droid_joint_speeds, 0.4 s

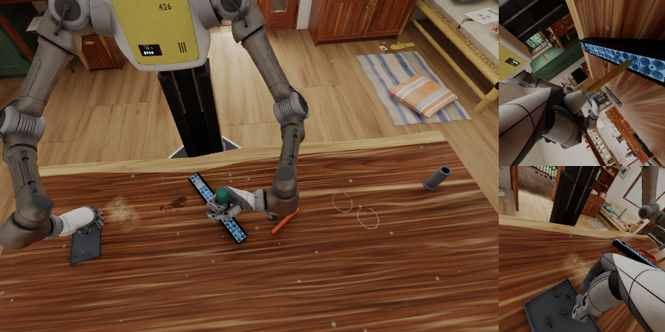R joints 39 43 -38 80 88 -99 -94, 573 -314 35, -2 -11 -99, -62 78 -7, 0, tips 18 40 122, 19 62 124, 7 47 80, -11 43 71. L joints 30 31 -16 82 121 -76 -167, 651 96 172, 55 -83 -5, 84 55 4, 0, tips 22 -63 116, 21 -40 74, 6 -39 73, -10 -35 67. Torso joints 765. Base. Camera 954 203 869, -56 4 -83, 11 99 -2

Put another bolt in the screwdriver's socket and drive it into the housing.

[0.00, 0.00, 0.00, 0.00, 0.00, 0.00, 0.00, 1.00, 0.000, 0.000, 0.000, 0.000, 0.000, 0.000, 0.000, 0.000, 0.000, 0.000, 0.000, 0.000, 0.00, 0.00, 0.00, -0.01, 0.00, -0.01, -0.01, 1.00, 0.000, 0.000, 0.000, 0.000, 0.000, 0.000, -0.003, 0.000, 0.002, 0.000, 0.000, 0.000, 0.000, 0.000, 0.000, 0.000]
